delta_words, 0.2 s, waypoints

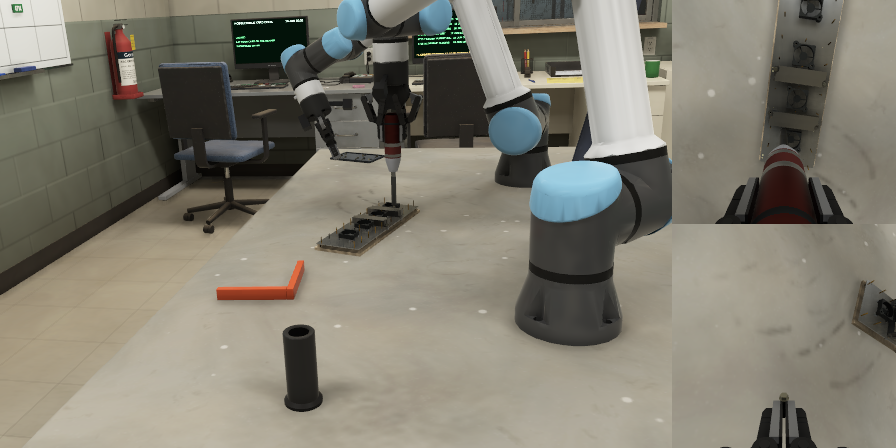R -22 356 1733, 34 84 -41, -10 -40 -91, 2. L 110 262 1453, 0 100 1, -94 0 35, 36. Camera 463, -2 31 95, 100 5 0

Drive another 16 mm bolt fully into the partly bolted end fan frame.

R right 2 near 52 tipnear 1 cw 6 tipright 6 close 1 L down 2 tipaway 0 close 10
